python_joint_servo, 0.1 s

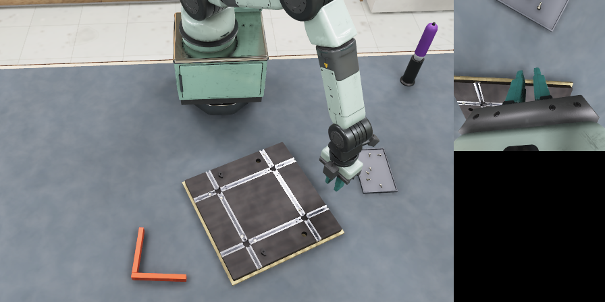R joints -38 56 -1 98 9 26 83, 389 288 59, -3 5 -100, 81 59 0, 20. Camera 1001 -31 1071, -58 3 -81, 5 100 0
arm.servo_j([-0.667, 0.972, -0.012, 1.709, 0.159, 0.459, 1.457])
arm.gripper.move(0.020)

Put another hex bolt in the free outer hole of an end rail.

arm.servo_j([-0.687, 0.979, 0.026, 1.691, 0.112, 0.477, 1.378])
